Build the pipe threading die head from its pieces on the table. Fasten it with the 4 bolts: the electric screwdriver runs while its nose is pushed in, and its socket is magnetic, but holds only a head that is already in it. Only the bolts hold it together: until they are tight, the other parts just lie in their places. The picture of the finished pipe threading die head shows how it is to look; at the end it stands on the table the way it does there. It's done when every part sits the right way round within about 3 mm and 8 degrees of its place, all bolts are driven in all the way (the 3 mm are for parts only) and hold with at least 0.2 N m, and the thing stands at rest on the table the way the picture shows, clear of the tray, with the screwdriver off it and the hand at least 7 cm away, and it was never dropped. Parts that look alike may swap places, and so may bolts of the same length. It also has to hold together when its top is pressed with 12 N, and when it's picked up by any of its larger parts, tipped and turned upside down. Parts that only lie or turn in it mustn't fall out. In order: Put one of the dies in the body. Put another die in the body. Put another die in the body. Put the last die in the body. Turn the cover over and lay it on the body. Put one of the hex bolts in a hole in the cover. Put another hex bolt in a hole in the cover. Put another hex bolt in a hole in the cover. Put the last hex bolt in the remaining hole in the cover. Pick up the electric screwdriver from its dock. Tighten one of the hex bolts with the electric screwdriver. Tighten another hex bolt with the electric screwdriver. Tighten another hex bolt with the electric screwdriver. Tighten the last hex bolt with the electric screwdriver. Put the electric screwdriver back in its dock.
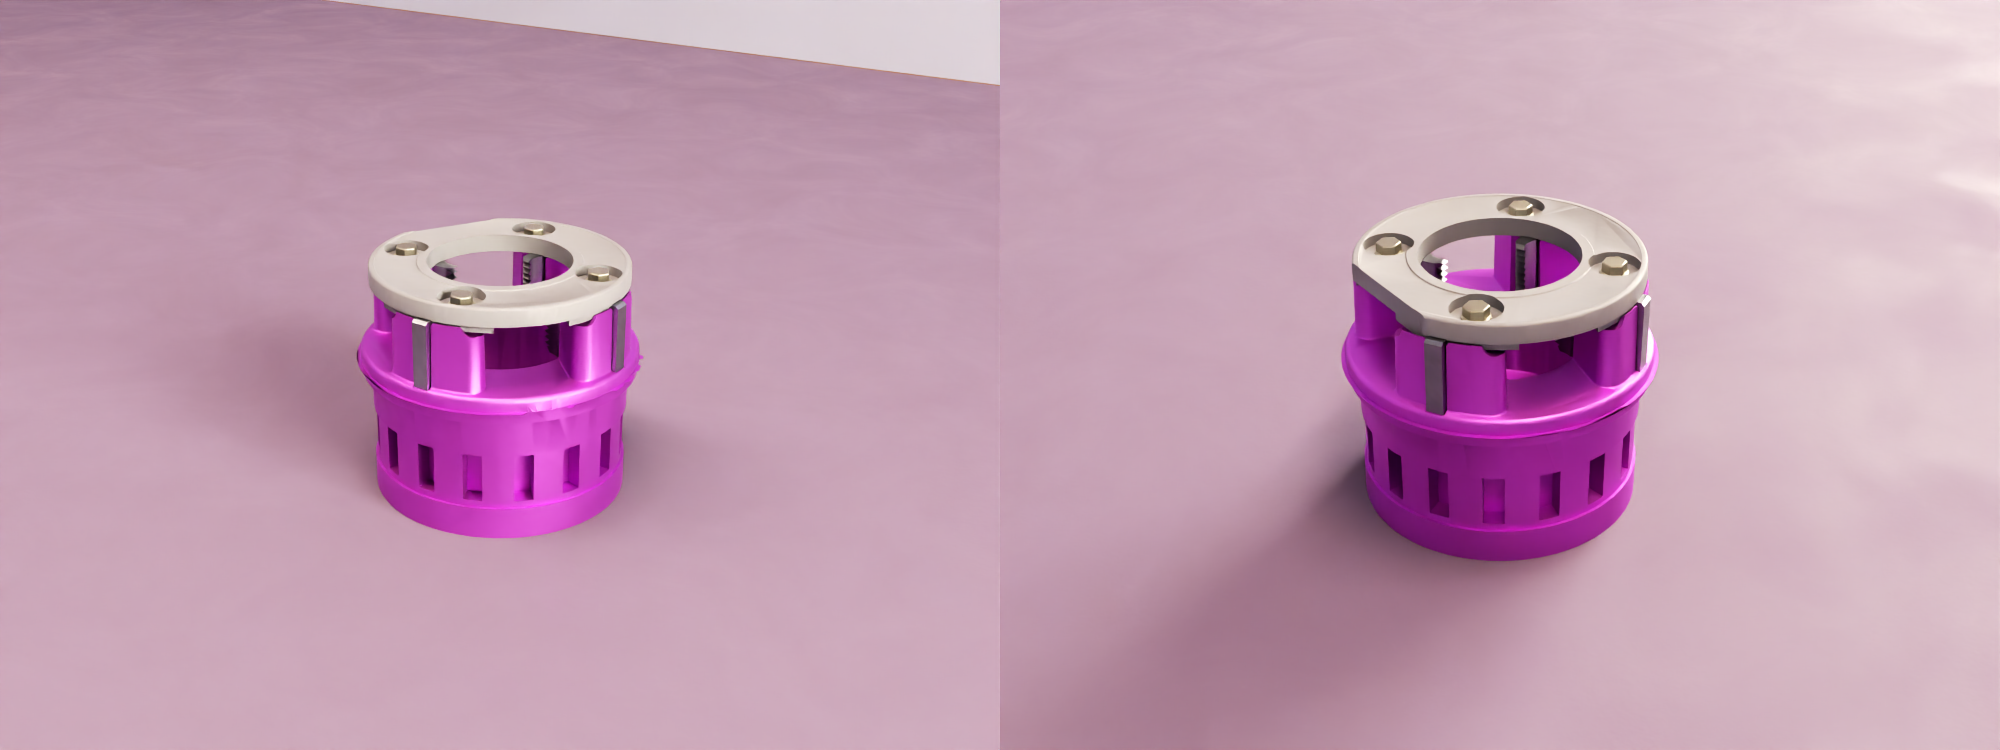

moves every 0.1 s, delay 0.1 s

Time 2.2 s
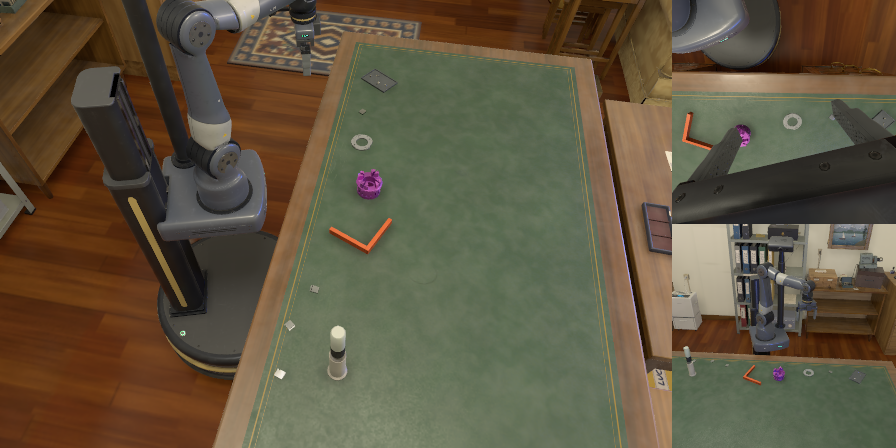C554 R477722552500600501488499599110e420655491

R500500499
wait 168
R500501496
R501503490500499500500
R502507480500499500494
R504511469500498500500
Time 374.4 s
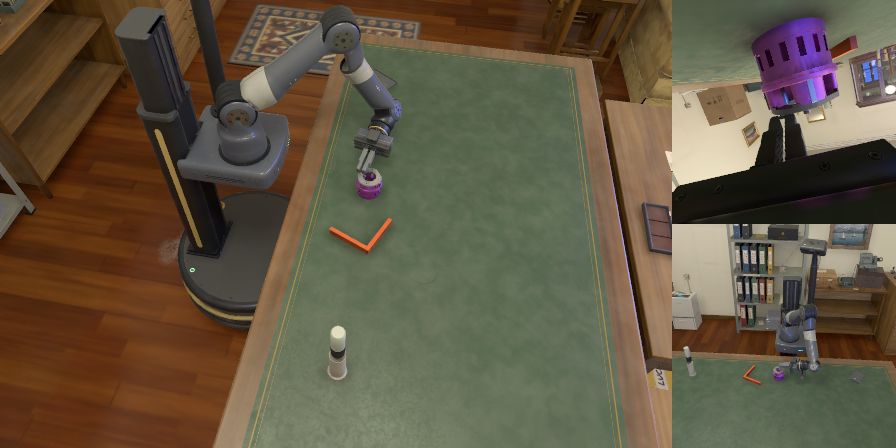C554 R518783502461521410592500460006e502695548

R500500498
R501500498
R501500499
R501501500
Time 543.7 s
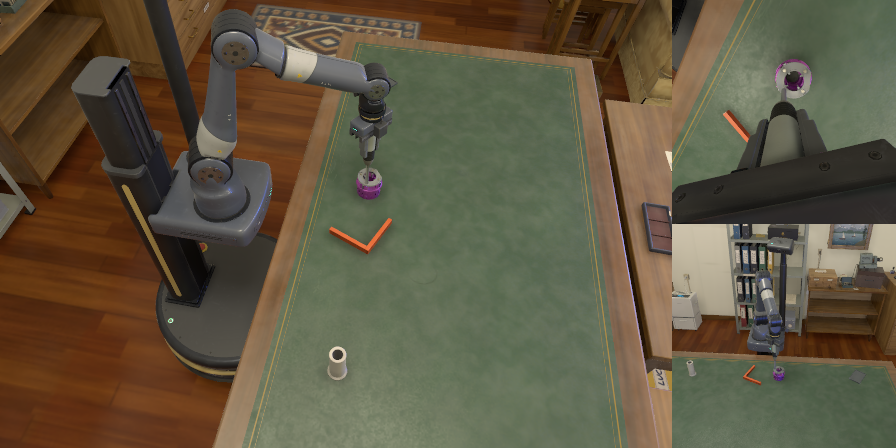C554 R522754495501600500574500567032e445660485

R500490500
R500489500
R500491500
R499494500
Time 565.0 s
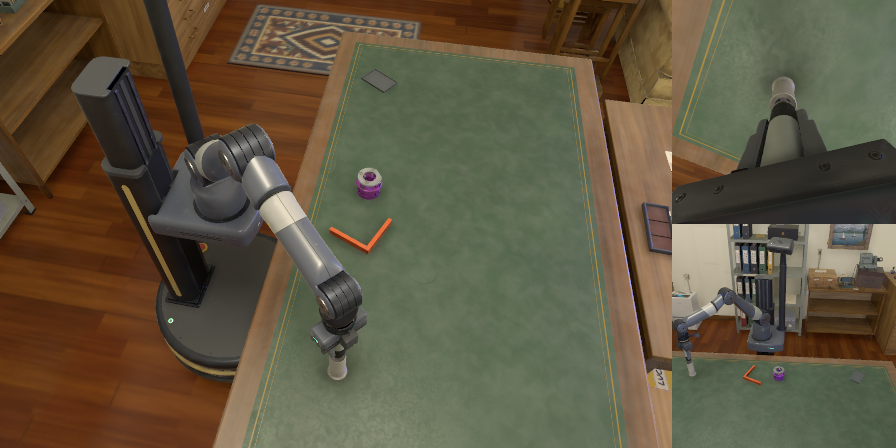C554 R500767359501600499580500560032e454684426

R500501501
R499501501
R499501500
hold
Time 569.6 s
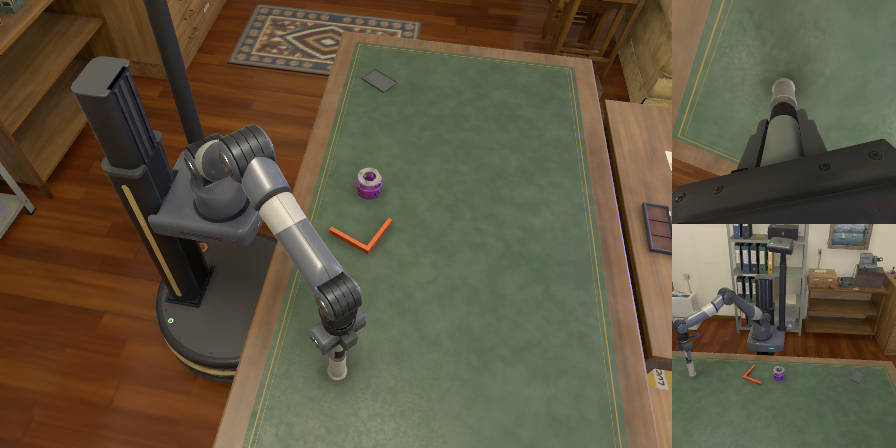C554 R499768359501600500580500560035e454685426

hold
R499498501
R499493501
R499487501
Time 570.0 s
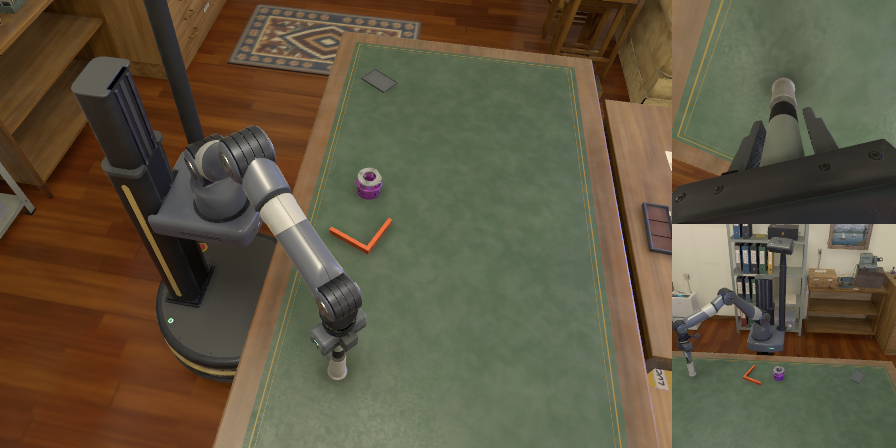C554 R499769359501600499580500560046e454685426

R500477500
R500470501
R500465501
R500464501
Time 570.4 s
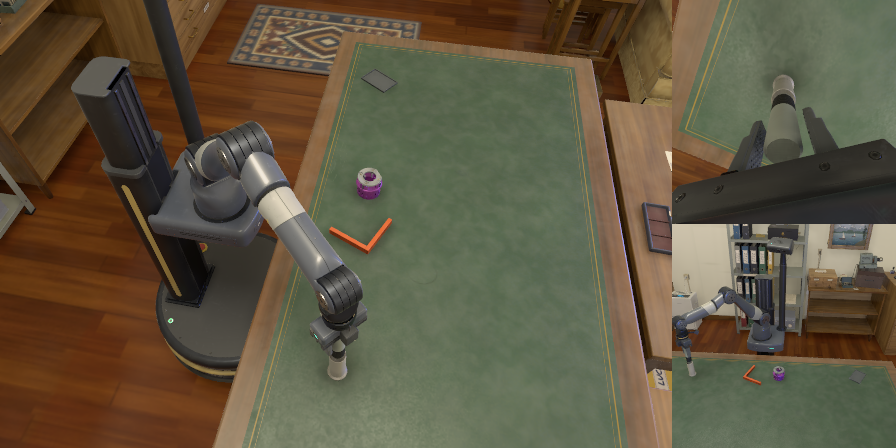C554 R499760359501600499580500560046e453683427

R499464501
R498467500
R498474500
R499483501
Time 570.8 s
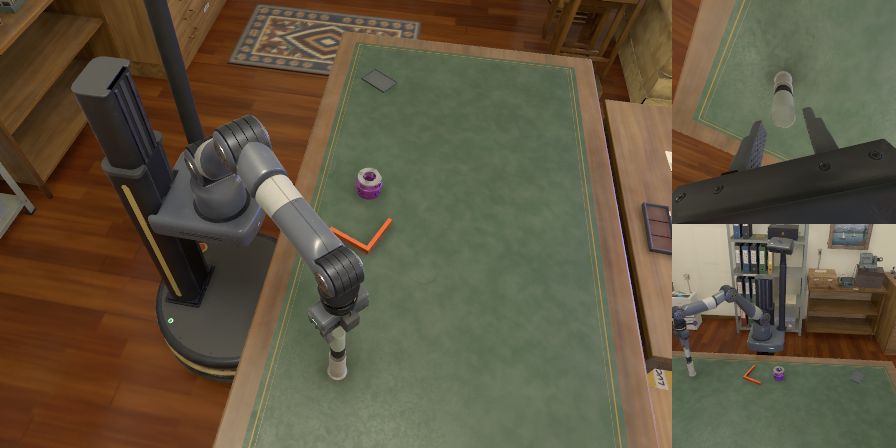C554 R499744359501600499580500560046e452681429

R499491501
hold
hold
hold
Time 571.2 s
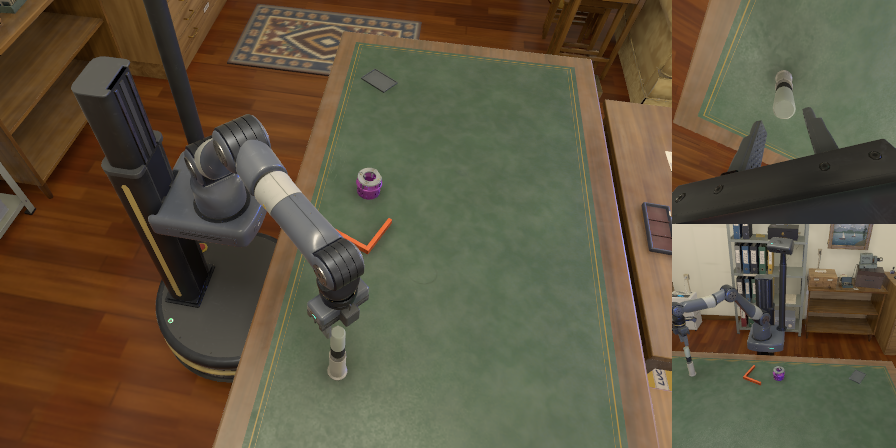C554 R499740359501600499580500560046e452681429

hold
hold
hold
hold
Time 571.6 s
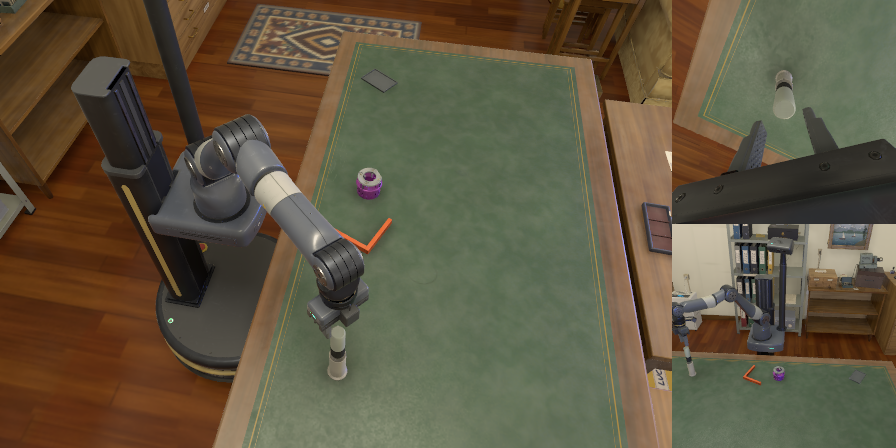C554 R499740359501600499580500560046e452681429

hold
hold
hold
hold
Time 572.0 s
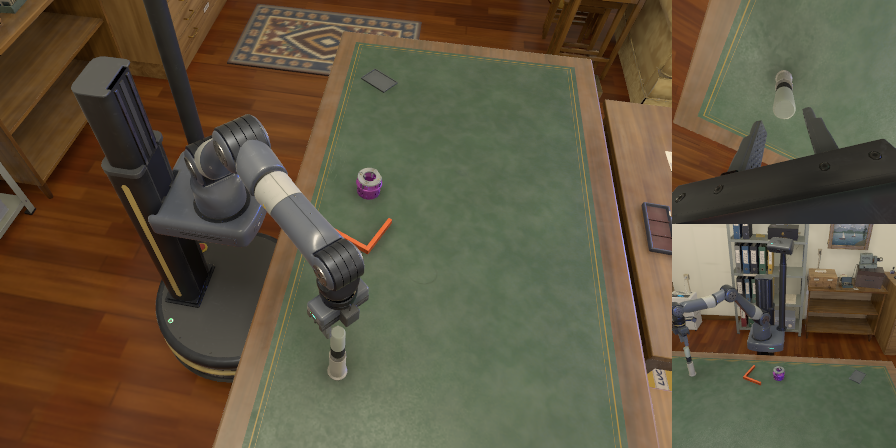C554 R499740359501600499580500560046e452681429

done
